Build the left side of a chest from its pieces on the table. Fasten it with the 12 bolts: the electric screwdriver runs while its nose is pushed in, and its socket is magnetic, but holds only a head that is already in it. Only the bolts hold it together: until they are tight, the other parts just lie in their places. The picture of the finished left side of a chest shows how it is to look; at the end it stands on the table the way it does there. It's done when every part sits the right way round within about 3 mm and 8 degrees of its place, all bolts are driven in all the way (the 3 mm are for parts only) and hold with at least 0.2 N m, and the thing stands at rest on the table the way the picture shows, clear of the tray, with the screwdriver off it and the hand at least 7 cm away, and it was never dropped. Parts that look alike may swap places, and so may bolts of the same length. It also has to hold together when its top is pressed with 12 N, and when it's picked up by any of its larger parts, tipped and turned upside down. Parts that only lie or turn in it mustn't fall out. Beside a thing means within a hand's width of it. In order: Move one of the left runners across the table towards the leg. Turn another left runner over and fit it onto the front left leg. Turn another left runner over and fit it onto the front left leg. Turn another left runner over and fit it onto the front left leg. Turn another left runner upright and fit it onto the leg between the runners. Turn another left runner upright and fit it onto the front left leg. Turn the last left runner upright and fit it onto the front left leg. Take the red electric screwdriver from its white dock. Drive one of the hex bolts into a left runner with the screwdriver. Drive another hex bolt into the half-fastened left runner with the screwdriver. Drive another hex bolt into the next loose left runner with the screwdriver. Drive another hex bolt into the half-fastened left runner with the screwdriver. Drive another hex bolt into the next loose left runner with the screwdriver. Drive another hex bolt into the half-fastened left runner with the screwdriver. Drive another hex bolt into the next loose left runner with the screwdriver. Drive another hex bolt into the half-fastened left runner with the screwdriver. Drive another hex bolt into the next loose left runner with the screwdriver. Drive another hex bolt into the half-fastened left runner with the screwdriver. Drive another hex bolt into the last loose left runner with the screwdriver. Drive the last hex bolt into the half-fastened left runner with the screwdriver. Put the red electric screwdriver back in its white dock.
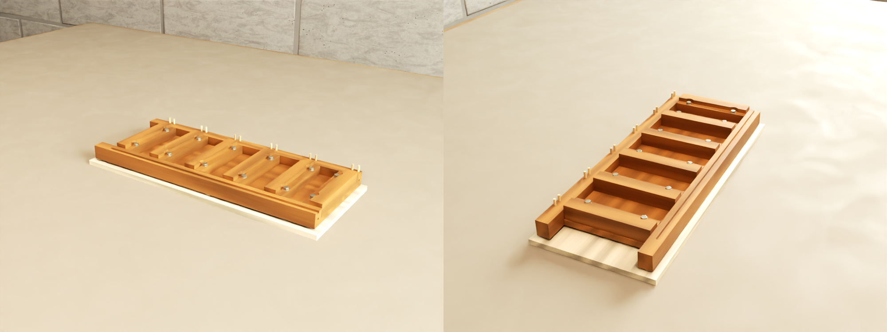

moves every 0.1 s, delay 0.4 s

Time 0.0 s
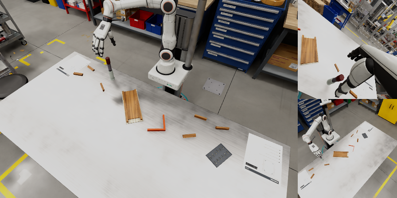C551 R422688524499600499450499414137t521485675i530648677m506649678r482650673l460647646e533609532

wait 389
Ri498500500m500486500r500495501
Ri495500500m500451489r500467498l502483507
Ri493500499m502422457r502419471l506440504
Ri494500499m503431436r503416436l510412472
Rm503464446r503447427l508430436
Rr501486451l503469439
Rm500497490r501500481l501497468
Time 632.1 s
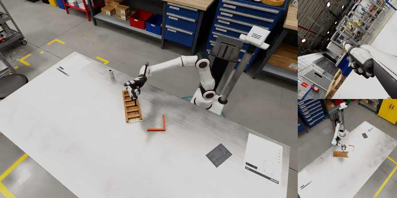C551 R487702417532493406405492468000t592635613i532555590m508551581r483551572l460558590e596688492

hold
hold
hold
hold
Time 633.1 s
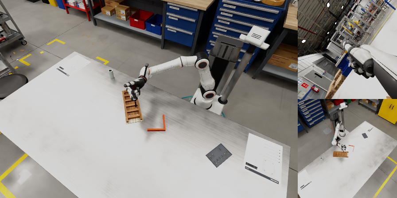C551 R487704417532492406405493468000t592635613i532555590m508551581r483551572l460558590e595689492

hold
hold
hold
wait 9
R501500501
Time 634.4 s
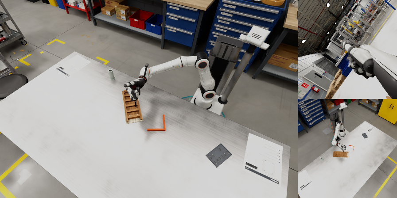C551 R487704417532492406405493468000t592635613i532555590m508551581r483551572l460558590e595689492

R502502501
R502504500
hold
R501501500
hold
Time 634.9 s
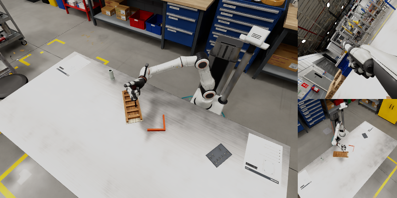C551 R487704417532492406405493468000t592635613i532555590m508551581r483551572l460558590e595689492

R501501500
hold
R501500500
R501500500
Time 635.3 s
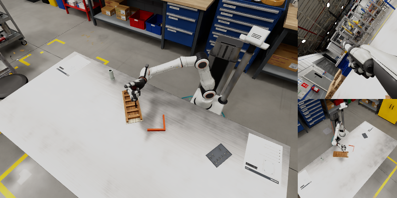C551 R487706417532492406405493468000t592635613i532555590m508551581r483551572l460558590e595689492

R501502500
R501503500
R502503501
R502503500
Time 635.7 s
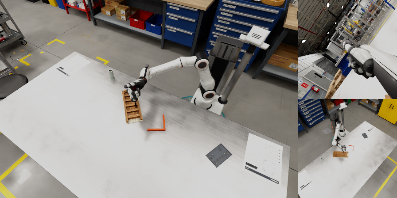C551 R487706417532492406405493468000t592635613i532555590m508551581r483551572l460558590e595689492

R501502500
Ri500503495
hold
hold
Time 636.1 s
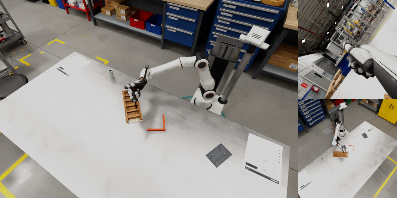C551 R487708417532492406405493469000t592635613i532555590m508551581r483551572l460558590e594689492

hold
R501499500
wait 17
R501500500
R501502500
R501503499
R501504499r499501498
hold
R501503499
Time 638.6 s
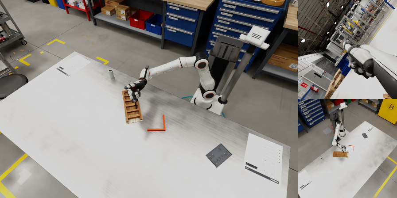C551 R487709417532493406405493468000t592635613i531555590m508551581r484551572l460558590e594689492

Rr500501498
R501503500
hold
hold
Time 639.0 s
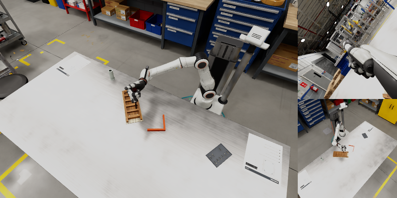C551 R488709416532493405405493468000t592635613i531555590m508551581r483551572l460558590e594689492

hold
hold
hold
R500503500
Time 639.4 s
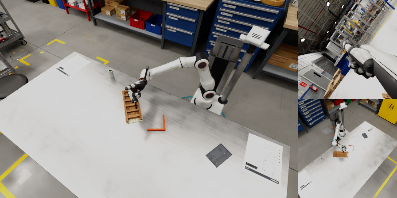C551 R488710416532494405405492468000t592635613i531555590m508551581r483551572l460558590e594689492

hold
hold
hold
hold
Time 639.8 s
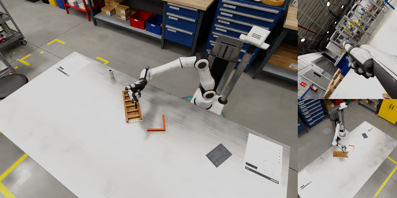C551 R488710416532494405405492468000t592635613i531555590m508551581r483551572l460558590e594689492

R500503501
hold
hold
hold
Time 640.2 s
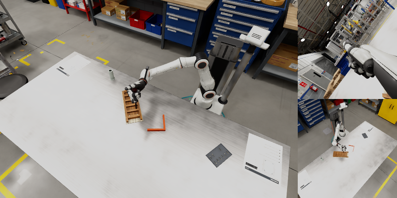C551 R488710416532494405405493468000t592635613i531555590m508551581r483551572l460558590e594689491

hold
hold
R501503500
hold
